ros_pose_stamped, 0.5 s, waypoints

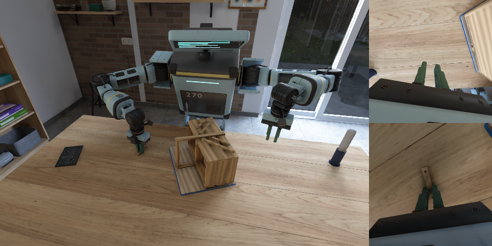R 415 -282 774, 0 0 -100, 24 97 0, 12. L 400 340 943, 0 0 -100, -30 -95 0, 21. Base. Camera 1154 114 1468, -82 -18 -54, -21 98 0
right_pose: {position: {x: 0.4150, y: -0.2817, z: 0.7745}, orientation: {x: 0.121, y: 0.993, z: -0.001, w: 0.001}}
right_gripper: {position: 0.0117}
left_pose: {position: {x: 0.4005, y: 0.3397, z: 0.9429}, orientation: {x: -0.988, y: 0.152, z: -0.002, w: 0.001}}
left_gripper: {position: 0.0205}
base: {forward: 0.0000, left: 0.0000, turn_left: 0.000}

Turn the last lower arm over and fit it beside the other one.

right_pose: {position: {x: 0.4174, y: -0.2726, z: 0.8163}, orientation: {x: 0.153, y: 0.987, z: 0.006, w: -0.038}}
right_gripper: {position: 0.0084}
left_pose: {position: {x: 0.4108, y: 0.3193, z: 0.9753}, orientation: {x: -0.974, y: 0.212, z: -0.076, w: -0.017}}
base: {forward: 0.0000, left: 0.0001, turn_left: 0.000}
